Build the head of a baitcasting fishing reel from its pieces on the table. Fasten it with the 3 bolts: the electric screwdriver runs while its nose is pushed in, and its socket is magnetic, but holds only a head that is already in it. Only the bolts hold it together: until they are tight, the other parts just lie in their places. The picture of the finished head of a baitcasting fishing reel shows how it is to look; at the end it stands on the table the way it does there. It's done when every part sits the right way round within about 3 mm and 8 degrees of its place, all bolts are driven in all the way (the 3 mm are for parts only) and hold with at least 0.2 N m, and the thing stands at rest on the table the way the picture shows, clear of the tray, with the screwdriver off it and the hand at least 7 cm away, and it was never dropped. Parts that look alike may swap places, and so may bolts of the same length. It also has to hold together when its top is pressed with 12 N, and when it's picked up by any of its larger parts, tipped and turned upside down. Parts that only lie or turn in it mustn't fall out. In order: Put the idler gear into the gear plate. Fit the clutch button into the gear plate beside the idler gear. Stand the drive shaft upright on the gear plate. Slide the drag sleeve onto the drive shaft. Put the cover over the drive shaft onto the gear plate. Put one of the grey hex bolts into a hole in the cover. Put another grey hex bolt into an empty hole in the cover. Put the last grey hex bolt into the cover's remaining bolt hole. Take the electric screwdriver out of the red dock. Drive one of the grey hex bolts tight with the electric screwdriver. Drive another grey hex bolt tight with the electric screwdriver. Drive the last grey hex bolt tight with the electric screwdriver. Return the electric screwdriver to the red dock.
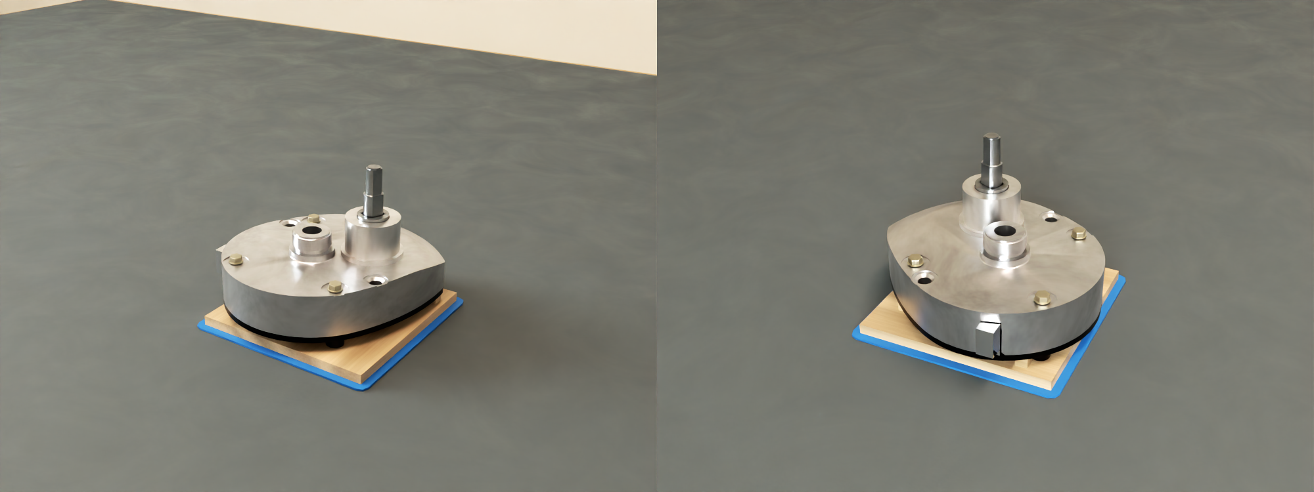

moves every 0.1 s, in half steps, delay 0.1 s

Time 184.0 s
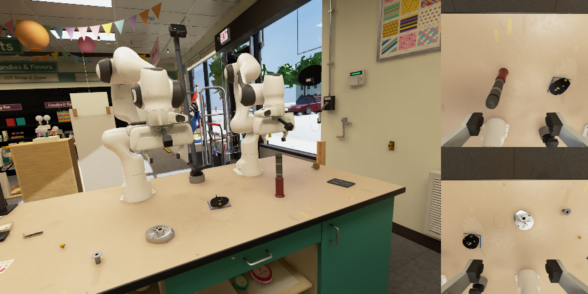C511 R450541436501600501408501460080e387452531 L557545502500600500409500459080e536451611

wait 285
R500500500500500500460
R493502500500496500460
R484508502500492500460
R467518499500484500460
R450528500500474500469
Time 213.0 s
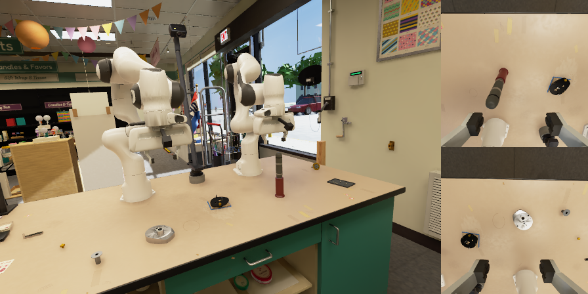C511 R448542437501600501410501456050e386452532 L557545502500600500409500459080e536451611

R428538500500464500500
R412544502500456500500
R402550502500452500500
R401550504500452500500
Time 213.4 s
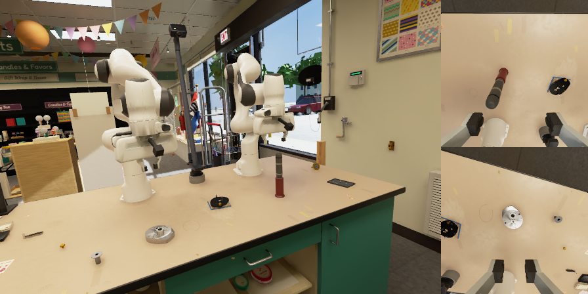C511 R434549436501600501424501435026e383451534 L557545502500600500409500459080e536451611

R401548504500452500500
R403546500500452500500
R406544497500454500500
R408546494499454502500
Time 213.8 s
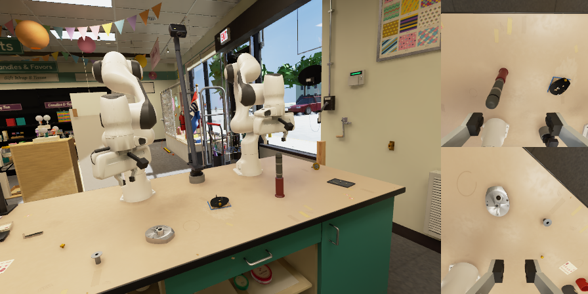C511 R413560437501600501452502412026e379451535 L557545502500600500409500459080e536451611

R407546495499452502500
R405550502500452500500
R404550503500452500500
R402550499499452502500
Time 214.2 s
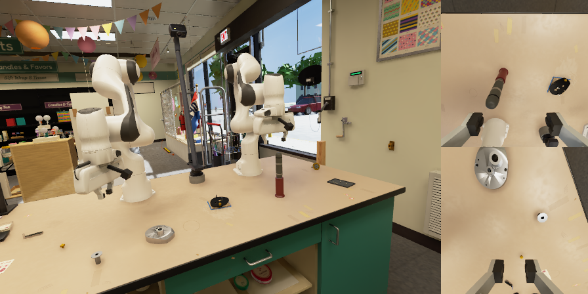C511 R393570436501600501487502401026e378451531 L557545502500600500409500459080e536451611

R405550499499452502500
R408548501500454500500
R411546503500454500500
R411544503499452502500
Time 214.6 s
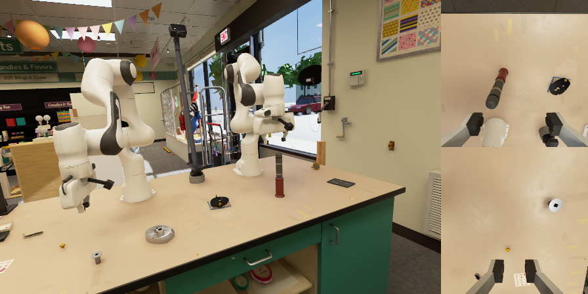C511 R370582436501600501528501404026e376454522 L557545502500600500409500459080e536451611

R413542500499456502500
R422540498499462502500
R440532496500472500500
R463522497500482500500
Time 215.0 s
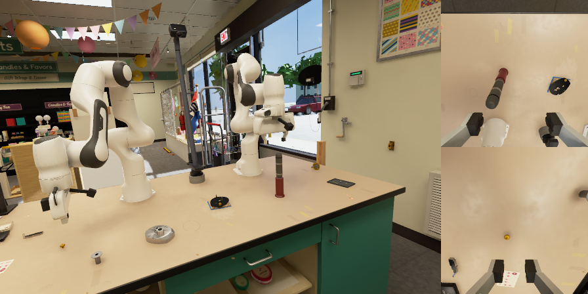C511 R353590436501600501556500417026e374457512 L557545502500600500409500459080e536451611

R482510498499490502500
hold
hold
hold
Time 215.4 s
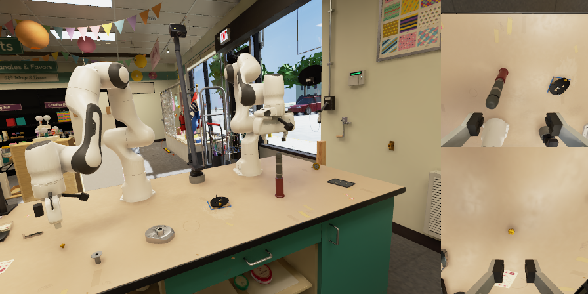C511 R349592435500600501562500421026e374458511 L557545502500600500409500459080e536451611

hold
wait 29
R496510499
R490526501500502500500
R487546501
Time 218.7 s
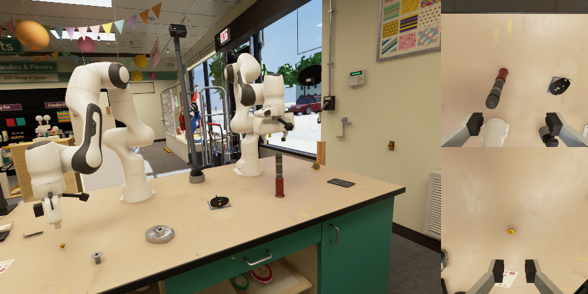C511 R349593435500600500561500421026e374458510 L557545502500600500409500459080e536451611

R489560502
R493560503
R497546501
R498528499
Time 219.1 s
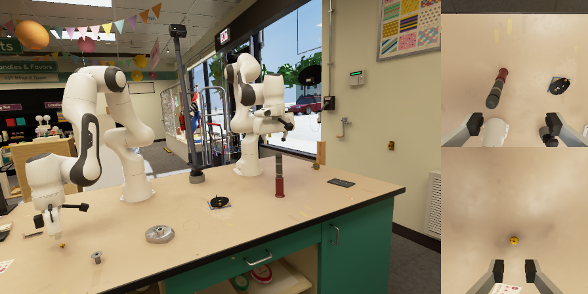C511 R347604436500600501561501421026e373464500 L557545502500600500409500459080e536451611

R500512500
hold
hold
hold
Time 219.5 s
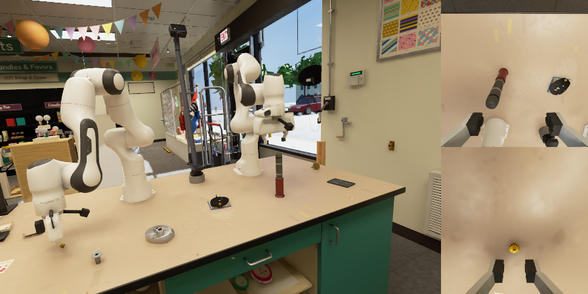C511 R347608436500600501561500421026e373466497 L557545502500600500409500459080e536451611

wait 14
R500502500
R500506500
R500514500
R500520500
R500524500
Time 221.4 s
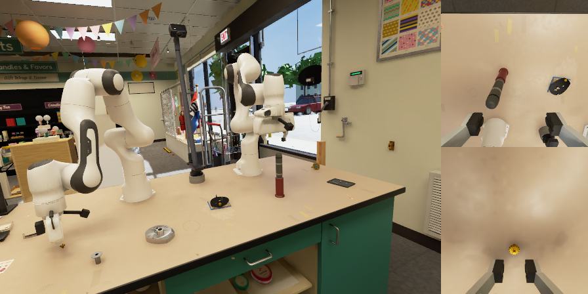C511 R346610436500600501561500420026e372467495 L557545502500600500409500459080e536451611

R500518500
R498512499
R500508500
hold
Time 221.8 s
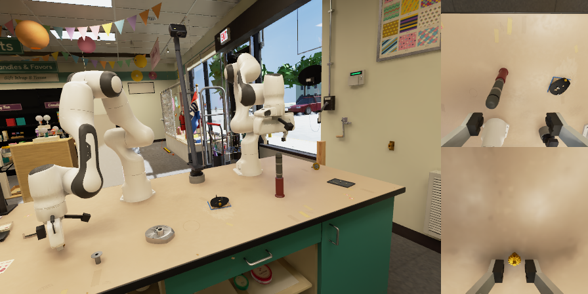C511 R346613435500600501561500421026e372469493 L557545502500600500409500459080e536451611

hold
R500500500500500500474
hold
hold
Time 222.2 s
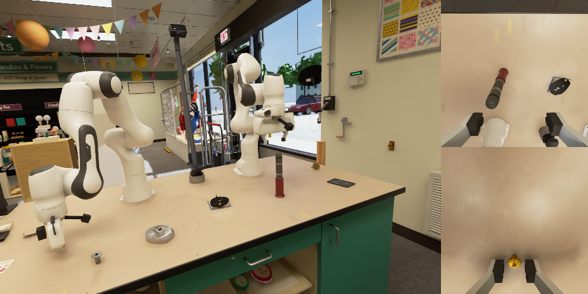C511 R346614436500600501561500421017e371470493 L557545502500600500409500459080e536451611

hold
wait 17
R499492502
R499480502
R501458498
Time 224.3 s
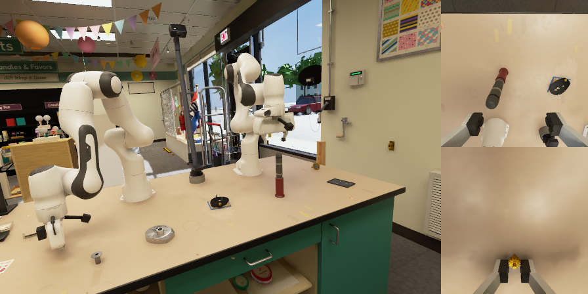C511 R346613436500600501561500420015e372468494 L557545502500600500409500459080e536451611

R502440497
R505424496
R514420497500502500500
R532430492500506500500
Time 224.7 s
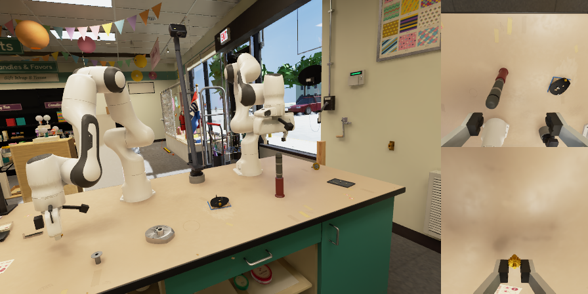C511 R347602435500600500561500421015e373462502 L557545502500600500409500459080e536451611

R550450490500510500500
R574474487503514499500
R591490486501518498500
R600500487500518500500
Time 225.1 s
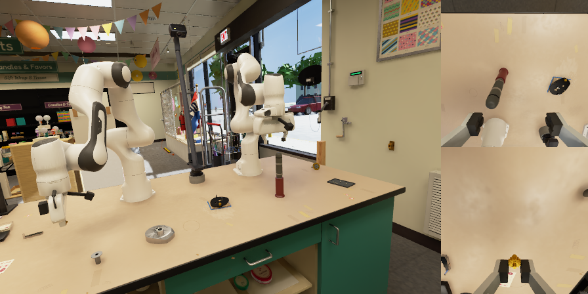C511 R357590433500600500554500416015e376457512 L557545502500600500409500459080e536451611

R600502490500518500500
R603506497500518500500
R605510501500520500500
R608510505498520499500
